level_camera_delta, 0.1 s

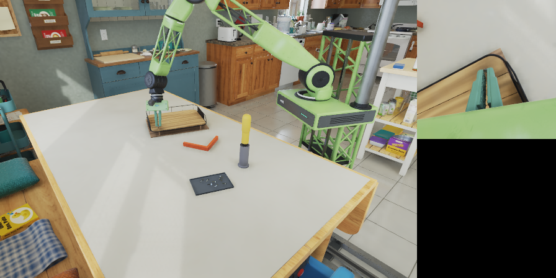R -265 561 1203, 3 94 -35, -100 0 -9, 6. Base. Camera 600, 0 47 89, 100 1 0

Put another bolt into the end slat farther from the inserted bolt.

R500498500500500500494 B500500500
